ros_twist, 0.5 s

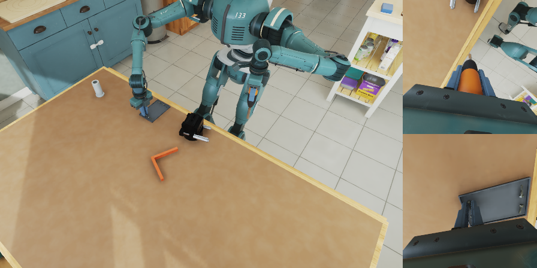R 539 -214 21, 0 1 -100, -100 2 0, 9. L 350 290 292, 0 0 -100, -94 -34 0, 35. Base. Camera 1122 616 1019, -50 -39 -77, -61 79 0

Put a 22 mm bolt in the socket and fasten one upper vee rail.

right_twist: {linear: {x: -0.002, y: 0.005, z: 0.002}, angular: {x: -0.07, y: 0.01, z: 0.00}}
right_gripper: {position: 0.012}
left_twist: {linear: {x: 0.000, y: 0.000, z: 0.000}, angular: {x: 0.00, y: 0.00, z: 0.00}}
left_gripper: {position: 0.026}
cmd_vel: {linear: {x: 0.000, y: 0.000}, angular: {z: 0.000}}
